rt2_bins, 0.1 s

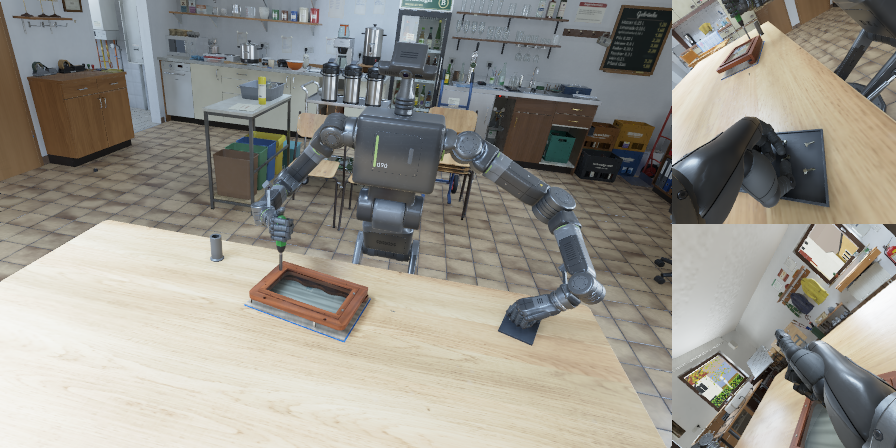R 368 -231 225, 15 99 7, 97 -16 18, 0, tips 65 95 79, 22 42 71, 6 37 67, -11 35 67, -27 36 69. L 321 460 -2, -21 -3 -98, -11 99 -1, 2, tips 18 -35 106, 19 -59 107, 7 -43 74, -10 -40 66, -21 -39 60. Base. Camera 1392 79 779, -87 -17 -45, -23 97 7

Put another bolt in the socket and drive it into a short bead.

0 128 128 128 128 128 128 255 128 128 128 128 128 128 128 128 128 128 128 128 128 128 128 128 128 128 128 128 128 255 128 126 127 128 130 127 128 128 126 128 128 127 128 128 127 128 128 128
